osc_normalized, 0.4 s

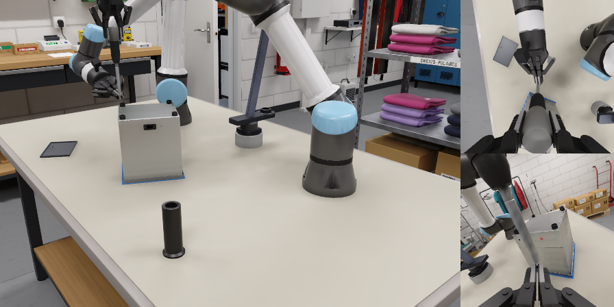R 377 -246 957, -9 96 -26, 94 -1 -34, 2. L 382 -223 1161, 0 2 -100, -100 4 0, 34. Camera 964 1124 1275, -58 -74 -35, -79 62 0

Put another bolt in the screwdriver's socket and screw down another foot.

[0.016, -0.007, -0.004, -0.006, -0.292, 0.012, 1.00, 0.003, 0.002, -0.003, 0.000, 0.000, 0.000, 0.43]
